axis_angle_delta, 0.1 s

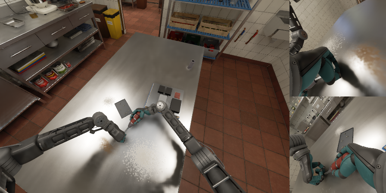R 438 80 809, -73 61 -31, 68 64 -37, 27, tips 15 25 124, 24 66 125, 6 67 125, -10 43 56. L 340 162 760, 9 -11 -99, 66 75 -2, 0, tips 17 -40 106, 19 -52 108, 6 -44 68, -10 -42 60. Base. Head 0 58. Camera 228 0 1477, 52 0 -85, 0 -100 0

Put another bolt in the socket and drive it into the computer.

right position: 0.0 0.1 0.0; gripper: 1.2; thumb: 0.4 3.1 -1.1; index: -0.2 -1.6 -0.5; middle: 0.0 -1.4 -0.6; ring: 0.0 0.0 0.0
left position: 0.0 0.0 0.0; thumb: 0.0 -0.3 -0.1; index: 0.1 0.5 -0.3; middle: 0.0 0.0 -0.1; ring: 0.0 0.0 0.0
